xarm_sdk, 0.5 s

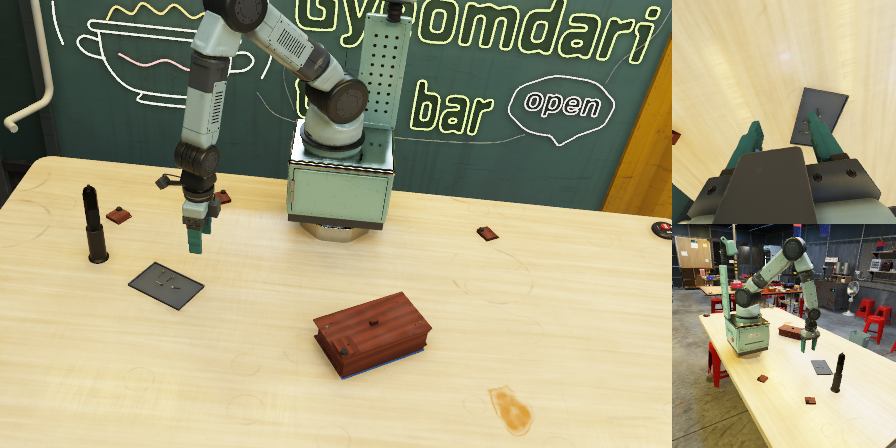R 258 -310 866, 0 0 -100, 100 -9 0, 64. Camera 1511 -35 1917, -79 2 -61, -4 99 9
arm.set_servo_cartesian([258.4, -310.2, 866.2, 179.9, -0.3, 84.7])
arm.set_gripper_position(579)

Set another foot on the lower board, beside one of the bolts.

arm.set_servo_cartesian([186.4, -410.0, 860.9, 180.2, -0.4, 74.8])
